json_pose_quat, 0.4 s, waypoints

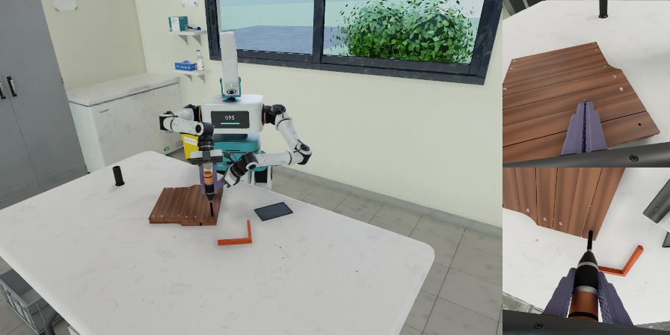R 683 11 159, 53 14 -84, -25 97 0, 36. L 496 -48 47, -1 -77 -64, -100 0 1, 2. Base. Camera 1914 384 875, -89 -14 -44, -14 99 -4
{"right": {"position": [0.683, 0.011, 0.159], "rotation": [0.285, -0.122, 0.950, 0.035], "gripper": 0.036}, "left": {"position": [0.496, -0.048, 0.047], "rotation": [0.304, 0.639, -0.639, 0.299], "gripper": 0.002}, "base": [0.000, 0.000, 0.000]}

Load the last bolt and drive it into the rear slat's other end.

{"right": {"position": [0.683, 0.011, 0.153], "rotation": [0.280, -0.121, 0.952, 0.035], "gripper": 0.000}, "left": {"position": [0.496, -0.048, 0.044], "rotation": [0.304, 0.642, -0.639, 0.295], "gripper": 0.000}}
